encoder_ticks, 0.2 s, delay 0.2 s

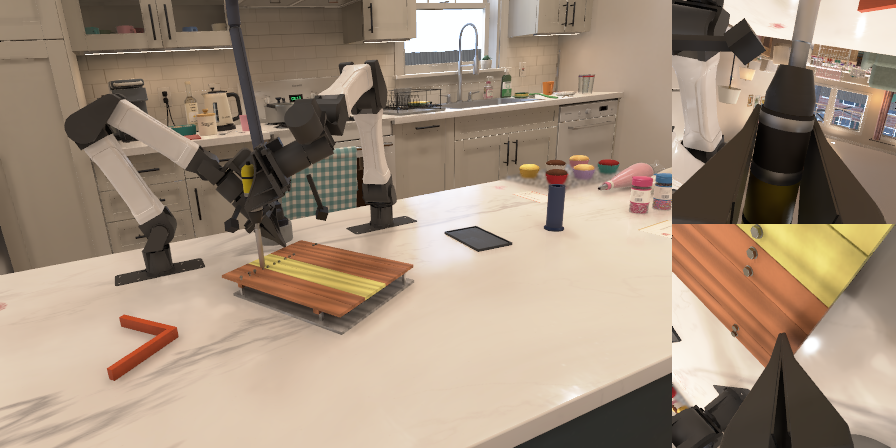R joints 79 -24 153 11 100 -80, 184 -34 53, 29 59 -75, -31 -69 -66, 0. L joints 47 15 94 26 34 -39, 277 -114 179, -33 -86 -40, 93 -36 0, 32. Camera 1169 -317 412, -88 38 -30, 41 91 -7
2947,1774,3791,2171,3183,1143,0,2580,2214,3118,2347,2436,1601,32

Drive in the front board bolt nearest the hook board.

2947,1774,3791,2171,3183,1143,0,2580,2206,3133,2333,2433,1599,22
